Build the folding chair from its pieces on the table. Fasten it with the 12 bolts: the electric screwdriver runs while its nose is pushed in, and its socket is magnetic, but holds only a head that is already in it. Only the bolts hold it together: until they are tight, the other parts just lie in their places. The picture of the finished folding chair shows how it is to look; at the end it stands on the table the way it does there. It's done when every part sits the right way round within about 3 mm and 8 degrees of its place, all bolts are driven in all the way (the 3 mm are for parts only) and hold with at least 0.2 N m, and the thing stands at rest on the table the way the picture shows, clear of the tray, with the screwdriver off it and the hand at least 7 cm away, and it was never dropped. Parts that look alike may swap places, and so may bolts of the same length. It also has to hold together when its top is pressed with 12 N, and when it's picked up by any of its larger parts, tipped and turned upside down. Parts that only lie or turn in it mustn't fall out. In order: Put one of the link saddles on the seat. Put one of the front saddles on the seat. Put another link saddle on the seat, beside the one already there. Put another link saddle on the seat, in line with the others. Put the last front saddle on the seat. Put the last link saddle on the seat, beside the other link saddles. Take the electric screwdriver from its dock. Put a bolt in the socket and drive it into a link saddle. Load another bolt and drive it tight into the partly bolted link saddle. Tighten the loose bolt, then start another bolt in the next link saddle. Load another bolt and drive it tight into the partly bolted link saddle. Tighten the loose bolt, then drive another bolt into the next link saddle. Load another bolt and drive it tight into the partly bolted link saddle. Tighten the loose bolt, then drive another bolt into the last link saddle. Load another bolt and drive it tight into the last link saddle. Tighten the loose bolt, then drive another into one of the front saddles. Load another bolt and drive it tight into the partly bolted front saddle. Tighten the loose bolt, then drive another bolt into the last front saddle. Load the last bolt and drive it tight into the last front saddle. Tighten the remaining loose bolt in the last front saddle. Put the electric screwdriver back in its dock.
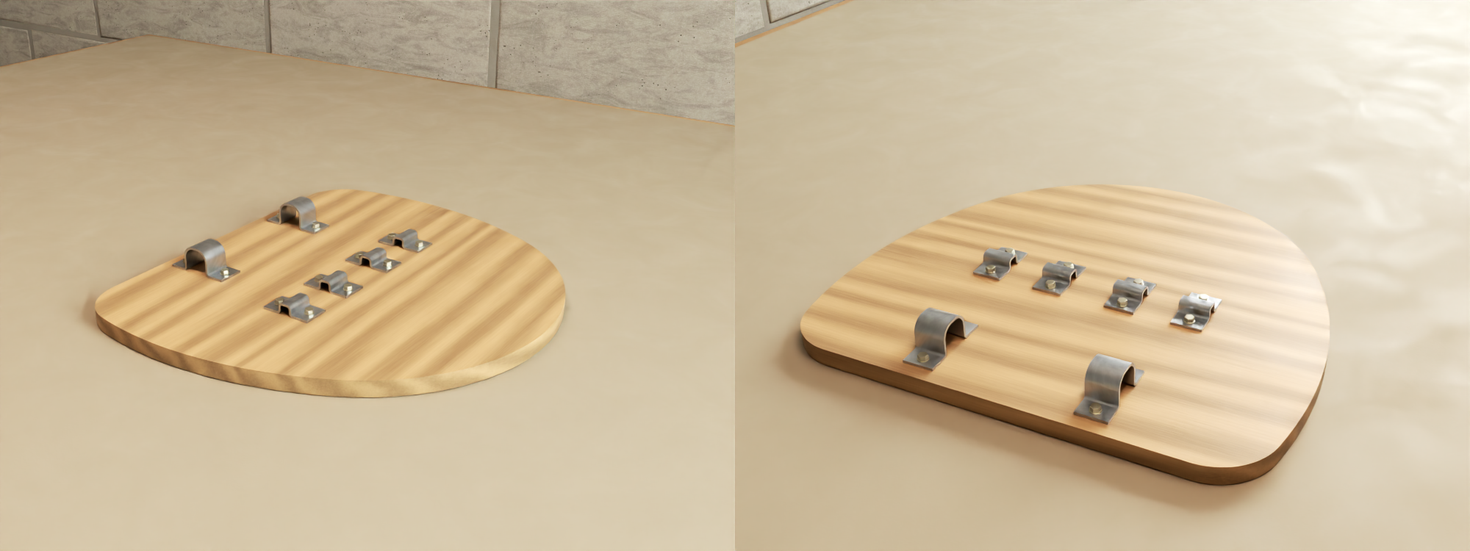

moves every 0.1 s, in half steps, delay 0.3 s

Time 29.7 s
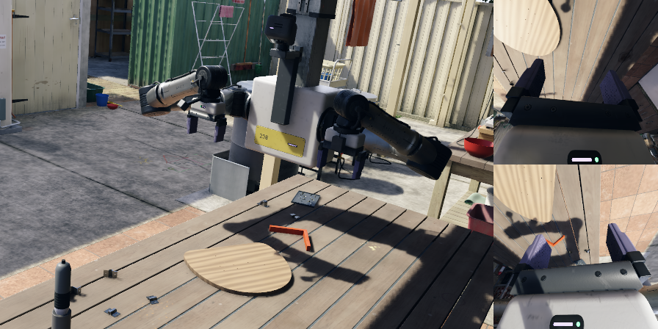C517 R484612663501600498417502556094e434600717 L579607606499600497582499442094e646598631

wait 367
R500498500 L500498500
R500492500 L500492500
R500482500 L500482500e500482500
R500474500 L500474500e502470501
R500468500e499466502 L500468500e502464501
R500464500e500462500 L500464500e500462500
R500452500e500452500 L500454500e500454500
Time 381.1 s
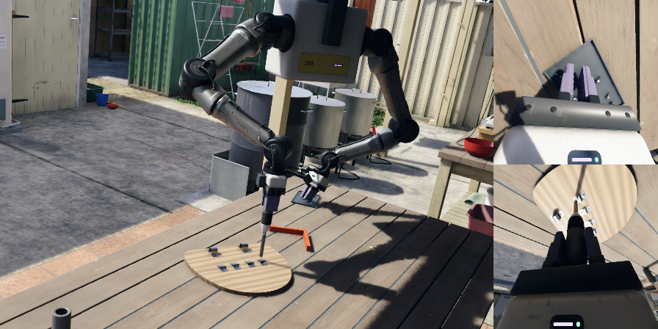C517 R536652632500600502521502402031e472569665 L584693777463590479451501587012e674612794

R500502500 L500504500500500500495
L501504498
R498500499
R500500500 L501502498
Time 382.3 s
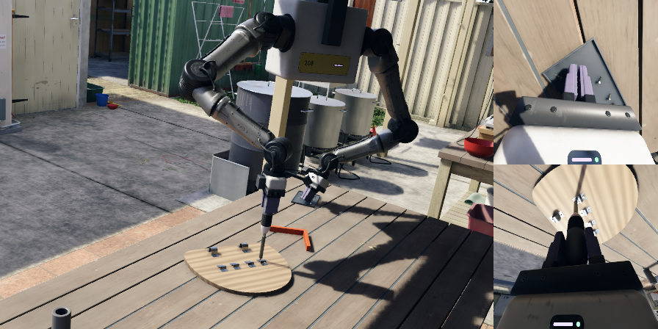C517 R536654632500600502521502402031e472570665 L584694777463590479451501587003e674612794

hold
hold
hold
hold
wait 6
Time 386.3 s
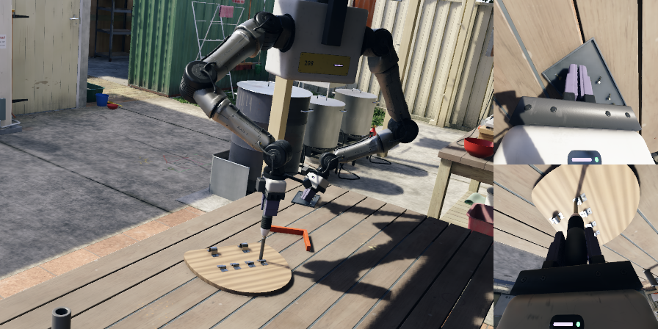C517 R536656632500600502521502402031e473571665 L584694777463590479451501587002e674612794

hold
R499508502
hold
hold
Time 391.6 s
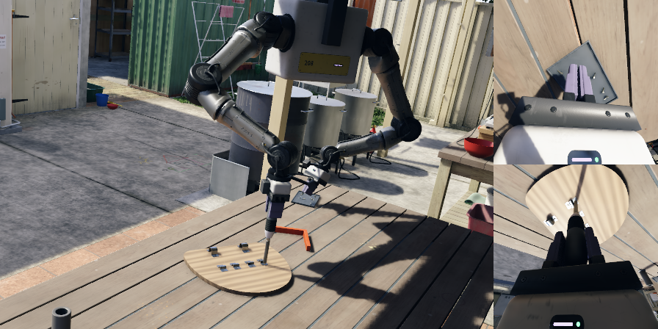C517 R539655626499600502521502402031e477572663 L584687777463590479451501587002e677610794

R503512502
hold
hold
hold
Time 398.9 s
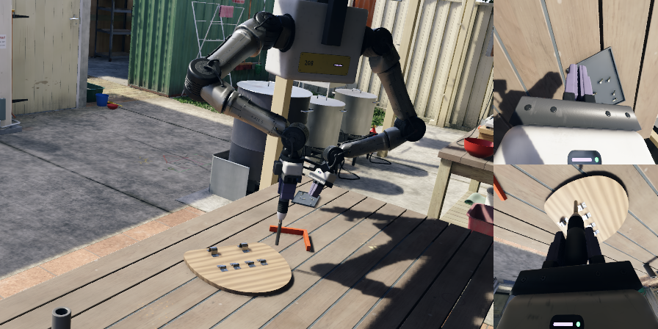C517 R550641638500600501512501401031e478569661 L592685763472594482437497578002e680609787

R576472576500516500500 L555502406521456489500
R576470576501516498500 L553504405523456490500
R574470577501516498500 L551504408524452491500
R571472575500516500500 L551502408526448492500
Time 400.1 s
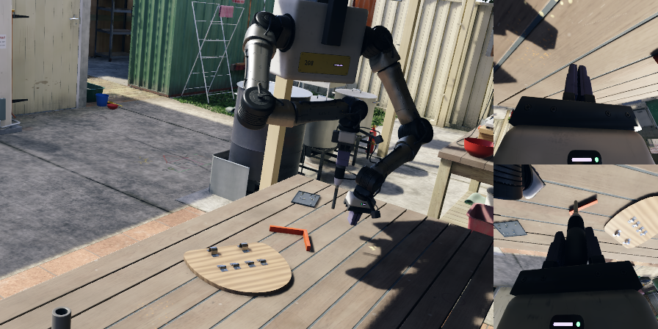C517 R598624688501600501475502403031e523585660 L621686704482596523405489471002e674608756

R517492518501504498500 L471480445533444523500
L463468449533446526500
R502498501 L461458455531450529500
L462454464528456529500
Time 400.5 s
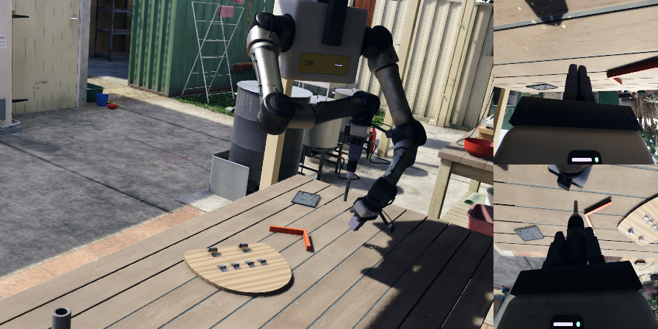C517 R606622696501600501469502405031e535586662 L618684691458584533428491432002e664609747

L471458475521468521500
L481470483513480515500
L489484491507490510500
hold
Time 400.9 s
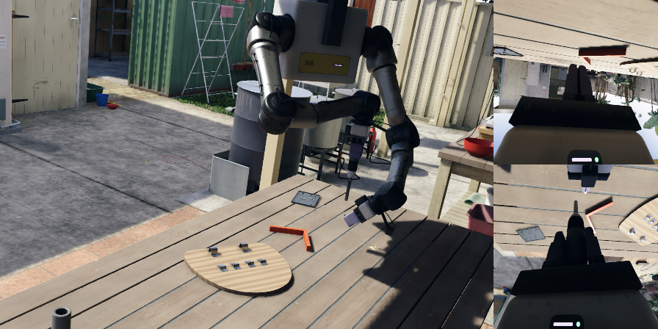C517 R607622697501600502469502405031e535586662 L611675684433567532455497411002e659610744

hold
hold
R498498499499500502500
hold
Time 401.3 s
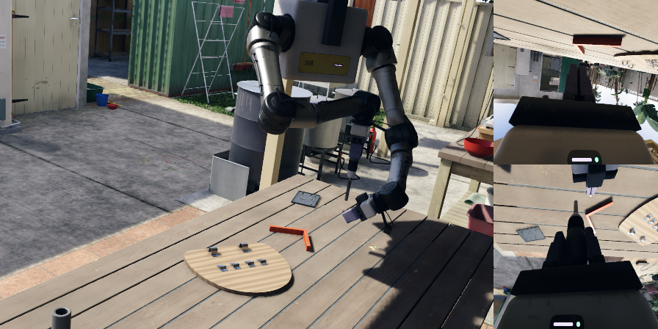C517 R607622697501600502469502405031e535586662 L609673683429563531459497409002e658610743

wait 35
R501498496
R499500489500502500500
R494502478
R490504467500504500500
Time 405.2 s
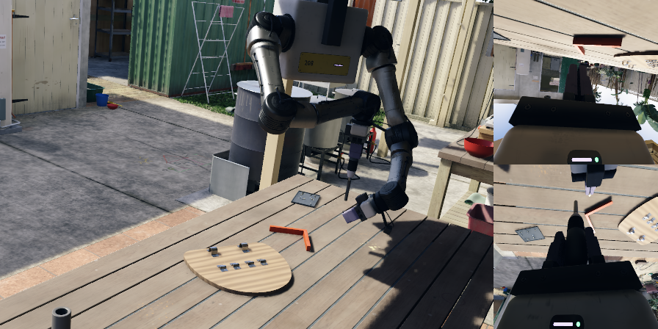C517 R606621696501600501469501405031e535586662 L609674683429563531459497409002e658610743

R489506461500504500500
R491512463500504500500
R493514472500504500500
R495512481
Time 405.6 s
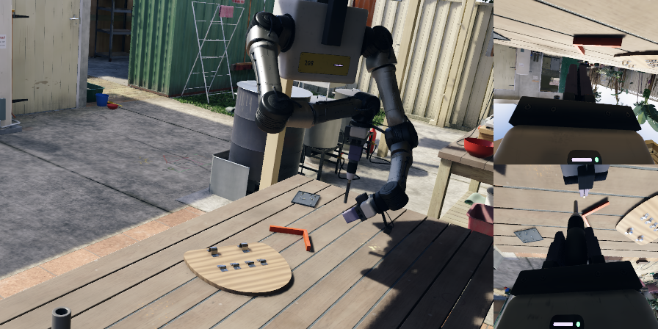C517 R605623690501600501467501406031e531585660 L609674683429563531459497409002e658610743

R499510489
R501506496 L500498500
hold
R502500501
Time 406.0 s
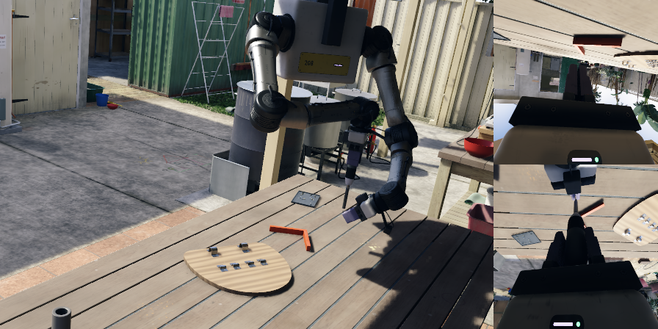C517 R604626686501600501465501406031e528585660 L609674683429563531459497409002e658610743

hold
hold
hold
hold
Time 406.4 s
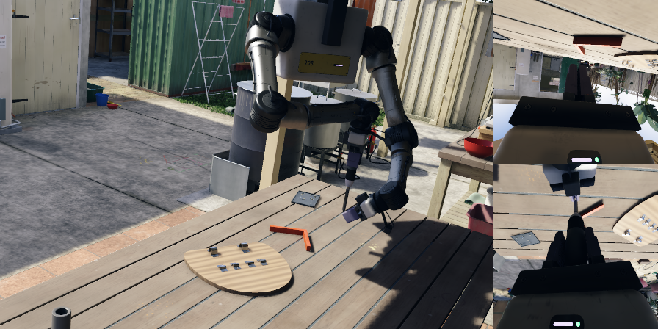C517 R604626686501600501465501406031e528585660 L609673683429563531459497409002e659610744

hold
R499500502
R499502502
hold
R500500500
L501500498
R500500500
R503500500
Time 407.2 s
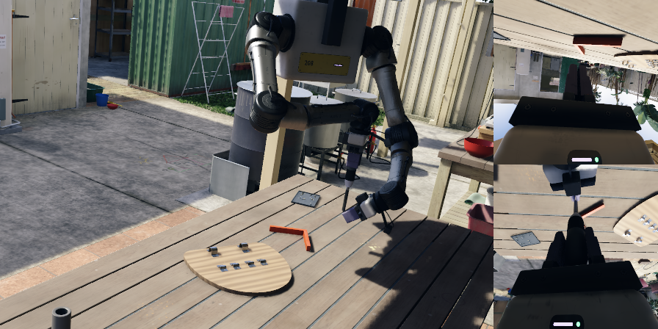C517 R604627686501600501465501406031e528585660 L609673683429563531459497409002e659610744

R502500501
hold
R499500502500480500500e502486491
R500500500500458500500
R500498497502482501500
R500500500502528501500
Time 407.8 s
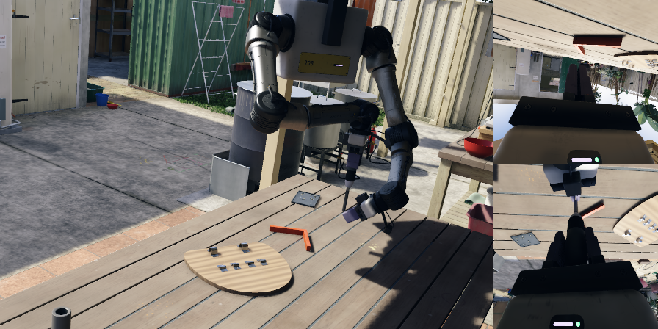C517 R604627686501600501466501406031e529584660 L609673683429563531458497409002e659610743

R499500502500556500500
R499500502500558500500
R500498500502520501500
R500498500502474501500
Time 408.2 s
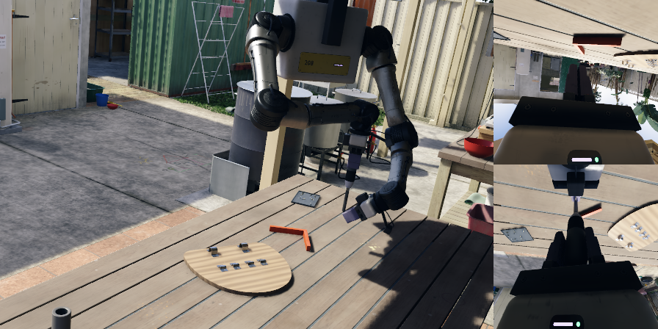C517 R604627686501600501466501406031e528585661 L609673683429563531458497409002e658610743

R500498500502466501500
hold
R500498500502496501500
hold
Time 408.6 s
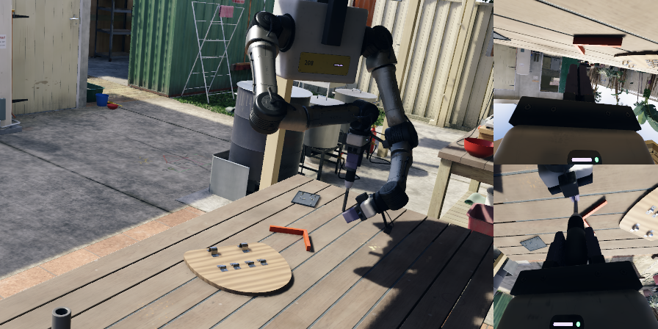C517 R604628686501600501462501408031e528585660 L609673683429563531459497409002e659610743

hold
hold
hold
hold
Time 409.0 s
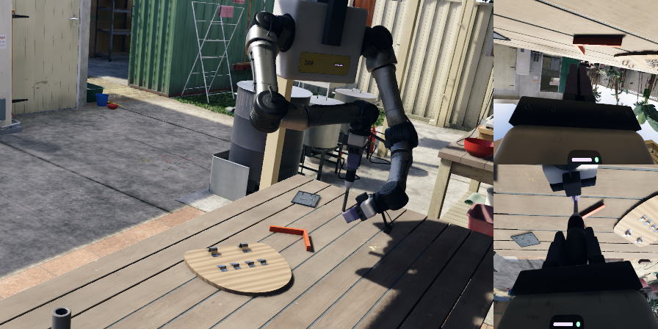C517 R604627686501600501465501406031e528585660 L609673683429563531459497409002e659610743

hold
hold
hold
L500500500500500500515
L500500500500500500510
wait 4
R500494500 L504502498
R498488499 L510502493
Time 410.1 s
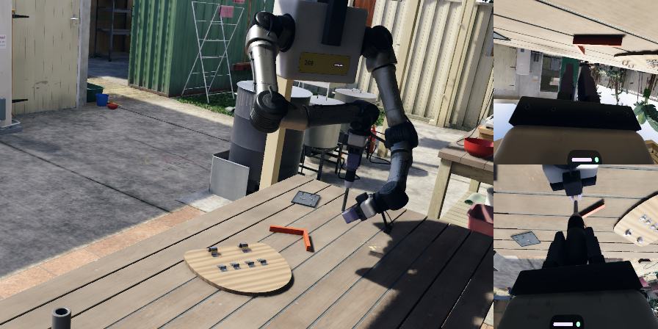C517 R604627686500600502465502406031e528585660 L609673683429563531459497409012e659610743

R492482491 L520502490501498498500
R480480480498498499500 L531504489500498497505
R461486465498496499500 L536508500498500493510
R442502451500494500500 L529512517497500488500
R426516438502492501500 L516516545495500481500
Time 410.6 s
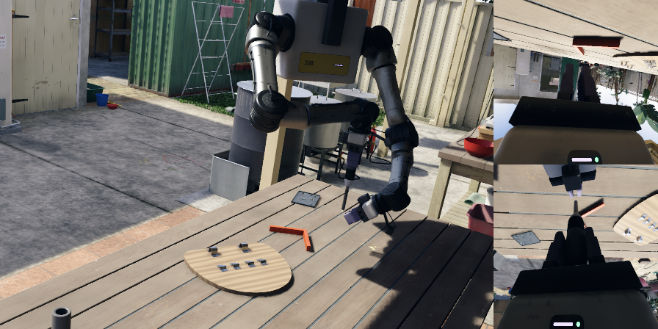C517 R602625685501600501465502406031e526583659 L612674682429563530459498409012e659609742

R417524434500492500500e406476491 L502518572492500474500
R418524432500492500500 L491520591490498467500
R419524431499492502500 L485520599490498464500
R421522429499492502500 L482518602488498466500
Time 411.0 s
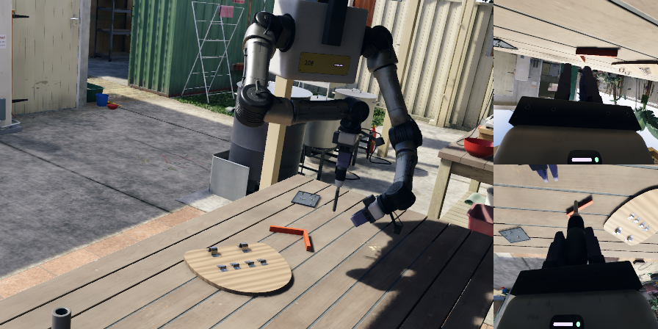C517 R589626674501600502470502405031e509579657 L618676687437572528459499409022e666611751

R421522429500492500500 L482518602488498466500
R419522431500492500500 L479516603490498464500
R417522431499492502500 L478514601490496464500
R417520431499492502500 L479514603487496465500
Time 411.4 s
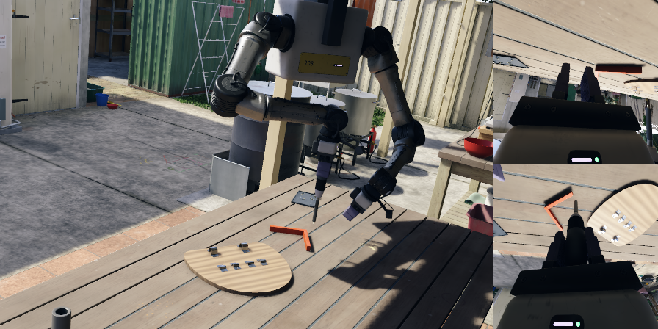C517 R572632659501600501476501403031e491574658 L615680709457588520461502408022e673612769

R419520431500494500500e447470513 L481516604487498465500
R421520429500494500500 L482518602488498463500
R420520426500492500500 L482518599488498463500
R423522429500492500500 L481514597487498465500
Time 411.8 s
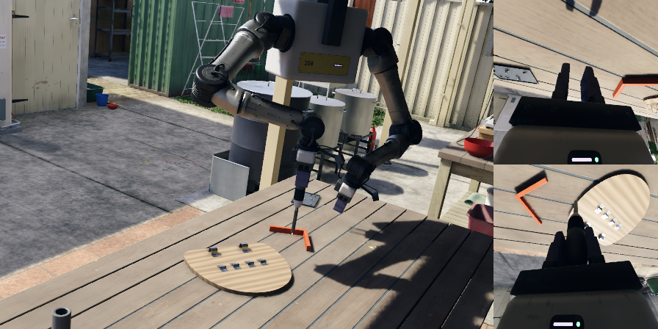C517 R555637644500600501482501402031e478569661 L611682731481598511464503407022e672614784

R425522433500492500500 L481508601487498465500
R437518444499494502500 L479506603485496463500
R455512460499496502500 L479506603484496465500
R477506477 L483510595487498467500
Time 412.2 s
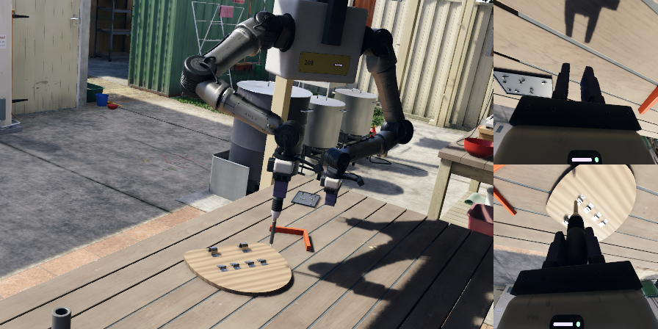C517 R538642629501600502487502401031e471566664 L607685753508600501466504406022e665616797

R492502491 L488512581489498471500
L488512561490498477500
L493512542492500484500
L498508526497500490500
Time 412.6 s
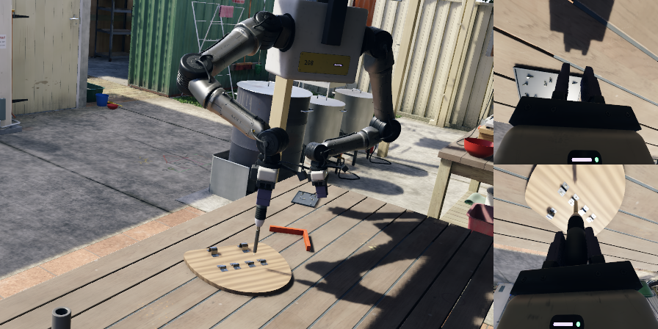C517 R529645622500600502490502401031e470565664 L603686774532594492469502405022e656617809

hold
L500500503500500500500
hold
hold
